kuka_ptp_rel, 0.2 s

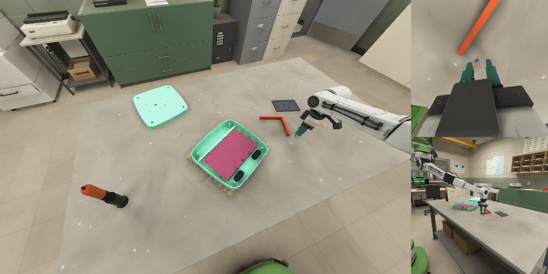R joints 77 70 -104 69 77 -70 -32, 749 -442 800, 1 2 -100, 47 -88 -1, 30. Torso joints 479. Base. Head -20 56. Camera 509 171 1388, 52 -19 -83, -34 -94 0

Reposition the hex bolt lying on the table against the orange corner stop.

PTP_REL {A1 -0.57, A2 -0.71, A3 1.28, A4 -0.70, A5 -1.04, A6 -1.18, A7 13.41}
